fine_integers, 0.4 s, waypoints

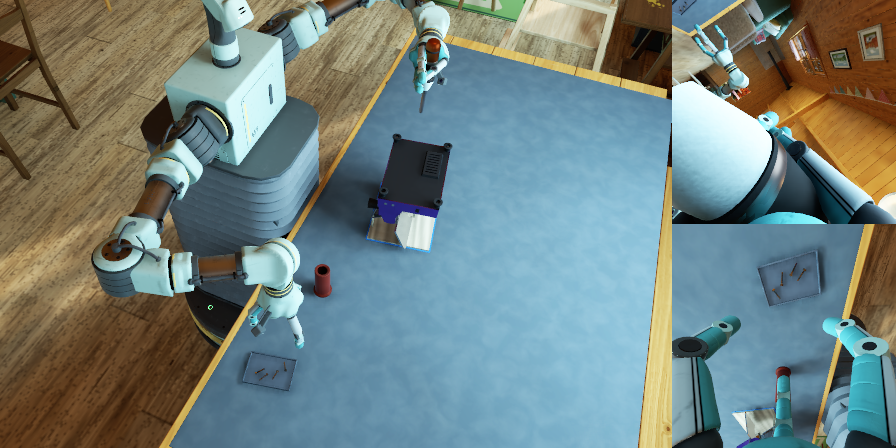R 379 -439 909, 0 1 -100, -85 52 0, 103, tips 0 -62 148, 50 29 149, -51 29 149. L 489 108 1206, 24 -97 0, 97 24 0, 19, tips 0 -19 141, 10 -11 154, -16 -9 156. Base. Camera 718 -947 2034, -24 57 -79, 92 40 1
37942,-43941,90859,-15384,27350,78,10294,0,-6235,14806,5013,2875,14909,-5060,2890,14932,48884,10795,120561,10245,13131,-10353,1879,0,-1854,14133,1023,-1108,15415,-1643,-863,15589,0,0,0

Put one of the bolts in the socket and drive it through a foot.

37073,-49501,83877,-15601,27262,-7,11018,0,-6340,14699,5441,3179,14671,-5477,3187,14693,48864,10761,120614,10237,13253,-10314,3263,0,-4706,11470,1023,492,15215,-1370,813,15169,0,17,-1
